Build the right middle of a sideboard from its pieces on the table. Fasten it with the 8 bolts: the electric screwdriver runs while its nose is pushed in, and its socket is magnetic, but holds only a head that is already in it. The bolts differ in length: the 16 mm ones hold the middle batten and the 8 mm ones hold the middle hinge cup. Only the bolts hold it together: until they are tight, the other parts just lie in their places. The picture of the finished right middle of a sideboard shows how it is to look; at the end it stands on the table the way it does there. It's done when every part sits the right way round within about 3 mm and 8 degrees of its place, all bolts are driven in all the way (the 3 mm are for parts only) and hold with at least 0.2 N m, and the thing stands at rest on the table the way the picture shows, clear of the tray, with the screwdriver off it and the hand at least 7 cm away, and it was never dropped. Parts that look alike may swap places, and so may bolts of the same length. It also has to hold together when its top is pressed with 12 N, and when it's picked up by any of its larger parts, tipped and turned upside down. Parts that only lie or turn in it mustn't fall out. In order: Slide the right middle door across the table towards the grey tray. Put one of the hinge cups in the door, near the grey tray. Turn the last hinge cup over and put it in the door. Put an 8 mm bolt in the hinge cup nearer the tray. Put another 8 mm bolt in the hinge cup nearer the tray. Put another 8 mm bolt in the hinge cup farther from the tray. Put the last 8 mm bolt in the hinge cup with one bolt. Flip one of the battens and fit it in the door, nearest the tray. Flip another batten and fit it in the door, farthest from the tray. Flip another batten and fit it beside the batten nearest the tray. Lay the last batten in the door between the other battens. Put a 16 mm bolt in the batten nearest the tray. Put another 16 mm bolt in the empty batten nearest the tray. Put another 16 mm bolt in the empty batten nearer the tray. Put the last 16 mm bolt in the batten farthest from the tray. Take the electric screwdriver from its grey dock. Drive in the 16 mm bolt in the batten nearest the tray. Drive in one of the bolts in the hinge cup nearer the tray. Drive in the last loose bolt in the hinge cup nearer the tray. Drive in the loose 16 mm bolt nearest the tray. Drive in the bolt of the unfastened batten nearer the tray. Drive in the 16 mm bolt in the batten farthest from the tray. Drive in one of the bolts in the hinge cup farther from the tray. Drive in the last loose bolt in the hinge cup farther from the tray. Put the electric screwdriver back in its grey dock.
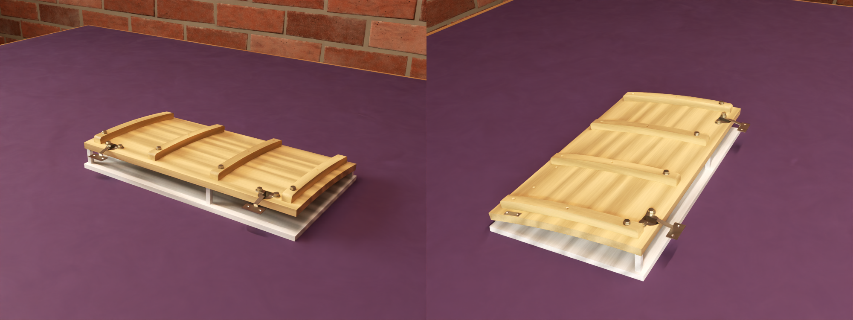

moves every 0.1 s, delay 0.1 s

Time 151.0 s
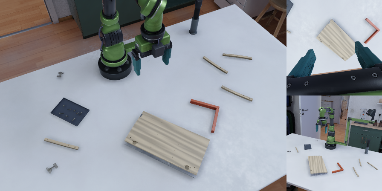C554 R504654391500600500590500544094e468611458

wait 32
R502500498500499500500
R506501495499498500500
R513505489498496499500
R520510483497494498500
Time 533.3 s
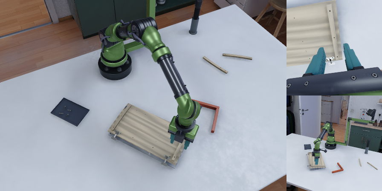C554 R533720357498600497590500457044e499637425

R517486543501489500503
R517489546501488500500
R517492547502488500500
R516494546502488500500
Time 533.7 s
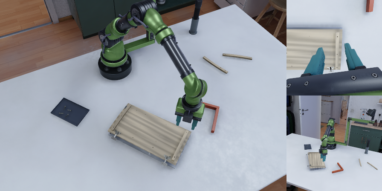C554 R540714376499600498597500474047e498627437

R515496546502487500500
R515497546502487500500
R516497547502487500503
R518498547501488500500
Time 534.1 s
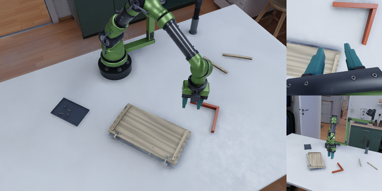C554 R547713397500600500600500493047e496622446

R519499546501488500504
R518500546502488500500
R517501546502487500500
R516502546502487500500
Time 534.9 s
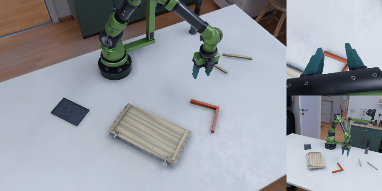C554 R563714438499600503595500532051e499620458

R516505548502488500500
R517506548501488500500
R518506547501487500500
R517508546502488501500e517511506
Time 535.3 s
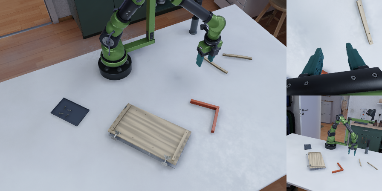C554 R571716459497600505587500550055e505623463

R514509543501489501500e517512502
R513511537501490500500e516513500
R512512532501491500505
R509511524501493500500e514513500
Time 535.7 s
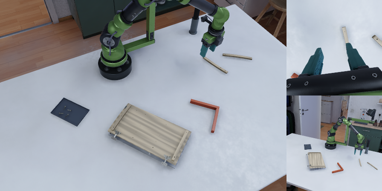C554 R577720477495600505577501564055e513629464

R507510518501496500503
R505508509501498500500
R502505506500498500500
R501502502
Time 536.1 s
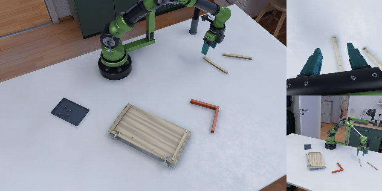C554 R580724484494600506573500568060e516633464

hold
hold
hold
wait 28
R500502500500500500490
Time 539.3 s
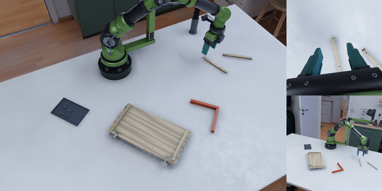C554 R580725484494600506573500569058e516633464

R499507501
R497513502500500500471
R497519503
R496523503500500500462
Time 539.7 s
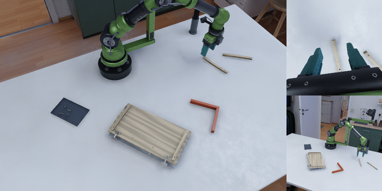C554 R579730485494600506573500569044e518634464

R497523502
R498520502
R499514501
R500509500
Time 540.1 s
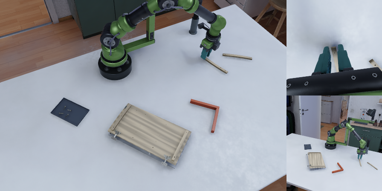C554 R578739486494600506573501569020e521637465

R500504500
R500501500500500500480
hold
hold
hold
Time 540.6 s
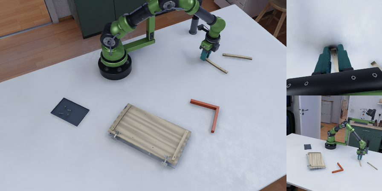C554 R578740486494600506573500569020e521638465

hold
hold
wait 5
Re499498505
hold
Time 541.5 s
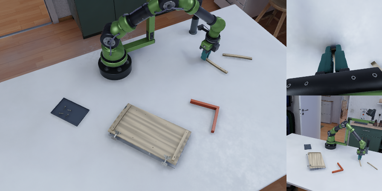C554 R578740486494600506573500569011e521638466

hold
R500499500
R500496500
R499491497501501499500e495494492
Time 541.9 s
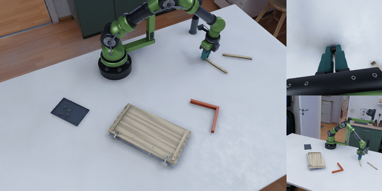C554 R578739486494600506573500569011e521637466

R496486492502503498500
R493482484503506496500
R490478475504510493500
R486479467505513491500
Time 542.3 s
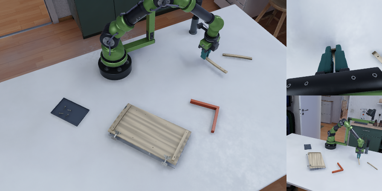C554 R575731479502599510579492561011e512629460

R483483462505515490500
R482488458505516489500
R481491454504517487500
R481493451503517487500
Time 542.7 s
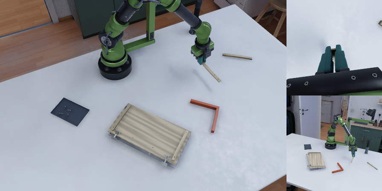C554 R567725460523596515588473539011e495619453

R481495451503517487500
R482496452502517487500
R482497454501516487500
R483498455500515488500
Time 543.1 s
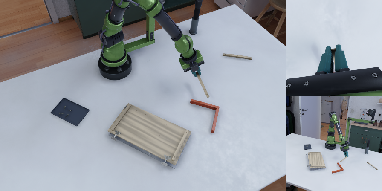C554 R559724439545589509587454516011e481616446

R483499455499514488500
R482500456499514488500
R481500453498515488500
R481500449497516487500
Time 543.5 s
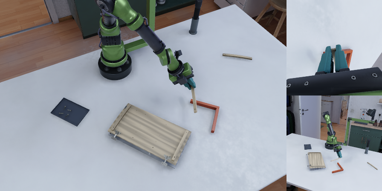C554 R551723419561579495579439498011e464620431

R480502449496516486500e448532459
R479504451496516486500
R480507456495515488500
R482510460495513490500
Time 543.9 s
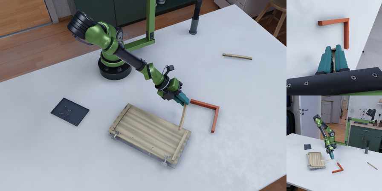C554 R541725398572564475563423486011e442636415

R485512468496510492500
R489512477497508495500
R493510486498505497500
R497507492499502498500
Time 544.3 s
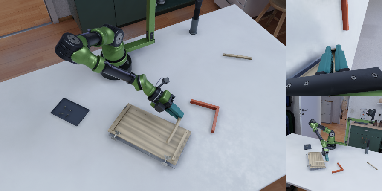C554 R536730387574556463554417483011e432650409

R499504496499501499500
R499502499
hold
hold
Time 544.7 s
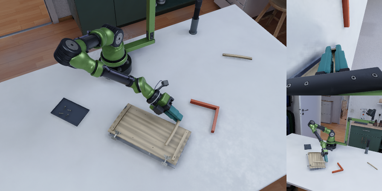C554 R536731387574555462553417483011e432652408

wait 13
R500501500
R501503500
R501505499
R501507499
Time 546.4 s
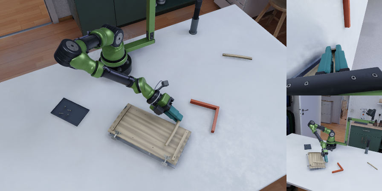C554 R536732386574555462553417483011e432653407

R501506500
R500503500
hold
hold
hold
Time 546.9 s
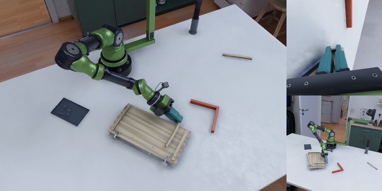C554 R536734386574555462553417484011e432655406

R500501500501500501516
hold
R500500500
hold
hold
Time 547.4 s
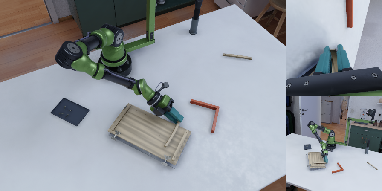C554 R536734386574556462554417483027e433654406

hold
hold
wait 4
Re505494501
hold
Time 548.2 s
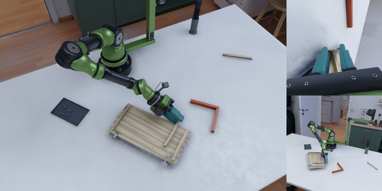C554 R536734386574556462553417483027e433653406

hold
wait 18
R499499501
R499498501
R498495503
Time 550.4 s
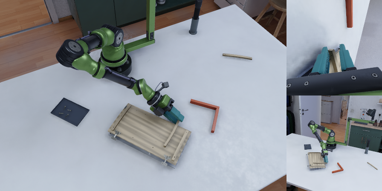C554 R536734387574556462554417483027e434652407

R496490505500500500505
R495485503501501501500
R494481499502502504508
R493481492504502510500
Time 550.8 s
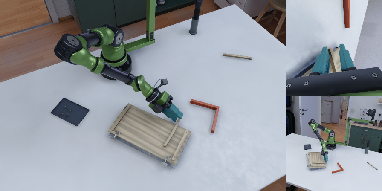C554 R534729388573557462555418481027e434643413

R492484484506503516500
R492485482507504517509
R494488484506504514500
R495492486505504512500
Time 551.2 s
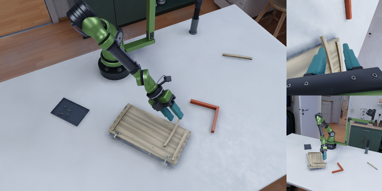C554 R531722381556575465570434471044e455621431

R495495487505503511500
R495495487505503510500
R494495487505504511500e527498511
R492496484507504514508
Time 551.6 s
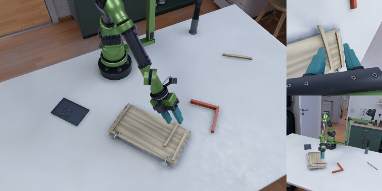C554 R529719376542585469578449463044e471617439

R488499475510506521500
R485501471512508526513
R485502474511507524500
R488503480509506518504
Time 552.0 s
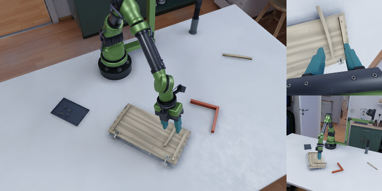C554 R523718365509598481584482449057e486624432

R493505488506504511500
R497505494504502506500
hold
hold
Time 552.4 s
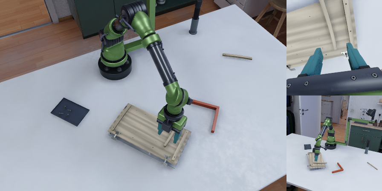C554 R521720360494599490583500444057e491629427

hold
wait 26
R500500500500500500491
R499503498
R498507496500500500471
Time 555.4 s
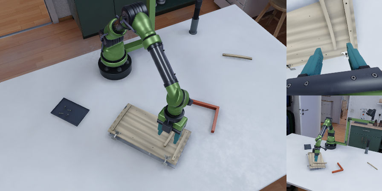C554 R521720360494599490583499444057e490630427

R496511494
R495514492500500500475
R495516493
R496517495
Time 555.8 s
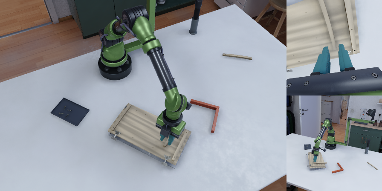C554 R519725357494599490583500444020e491633424

R498514497
R500511499
R500506500
R500502500500500500480
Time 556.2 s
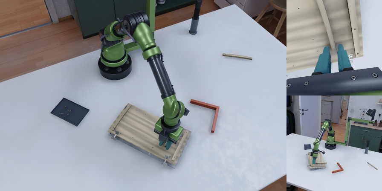C554 R518731356494599490583500444020e492635422

hold
R500500500
hold
hold
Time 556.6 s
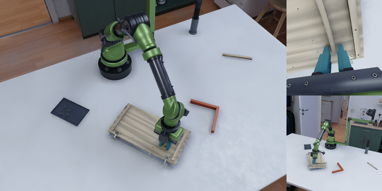C554 R518731356494599490583500444009e492635422

hold
hold
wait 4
Re505500504
hold
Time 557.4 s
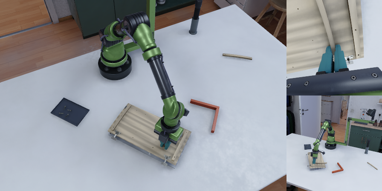C554 R518731356494599490583500444009e493635422

hold
hold
R500498500
R500496500499500499500
R497491499498499496500
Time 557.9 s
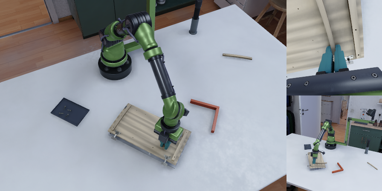C554 R518730356494599490583499444009e493634423

R492487498497498493500
R485484496494498486500
R480484495492497479500
R477489495490497476500
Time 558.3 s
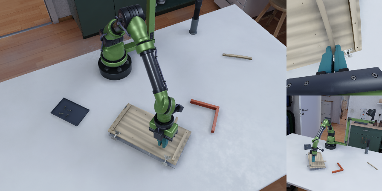C554 R513725355511598482583481448009e480626427

R477496495490497476500e450489502
R477499495490498477500e450497498
R476502495491498477500e446504493
R475505495491498478500e443512490
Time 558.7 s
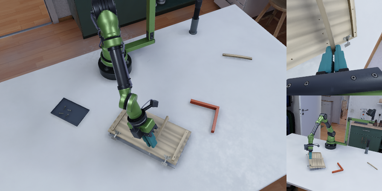C554 R503723353545584469572446457009e457624426

R477506495491499479500e445518489
R480508495492500481500e453522489
R484509496493500484500e465522490
R489507498495500490500
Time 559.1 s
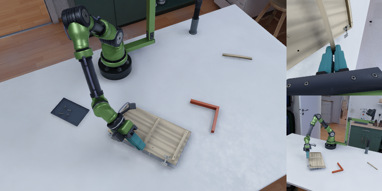C554 R494726351568562460552422465009e436633421

R494505499497500496500e492508496
R498503500499500499500
hold
hold
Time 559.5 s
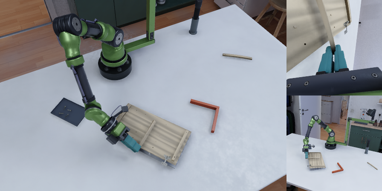C554 R491728351572556458546417469009e434635420

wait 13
R500501500
R500503500
R500505500
R501506500
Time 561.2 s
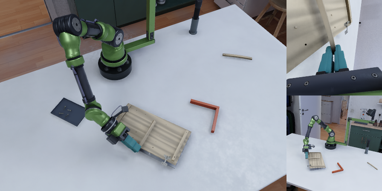C554 R492729351572556458546417469009e434635419

R501506500
R500504500500499500500
hold
hold
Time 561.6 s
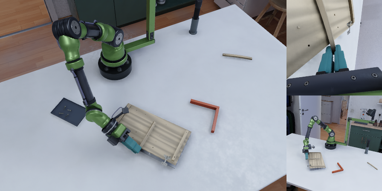C554 R492731351572556459546417469009e433637418

hold
R500500500500500500518
hold
hold
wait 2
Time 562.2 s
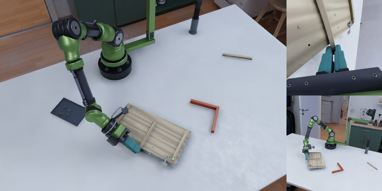C554 R492731351572556459546417469023e433637418

hold
hold
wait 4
Re510496499
hold
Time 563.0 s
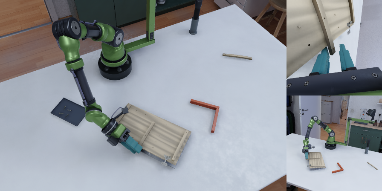C554 R492731351572556459546417469027e435636418

hold
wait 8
R499499500
R498498500e504497501
R497495501
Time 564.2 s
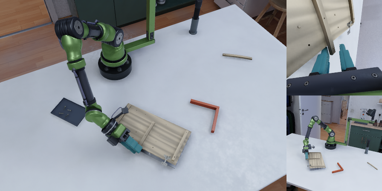C554 R491731351572556459546417469027e436635418

R495492501e507492505
R494488501501500501504
R495484502502500503500
R498482502504499507507
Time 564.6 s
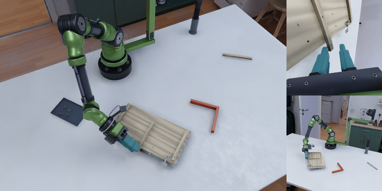C554 R489726351571557459547418468027e440630422

R502482503507498513500
R505484505511498520514
R507488507514498525500
R508493507515498529509
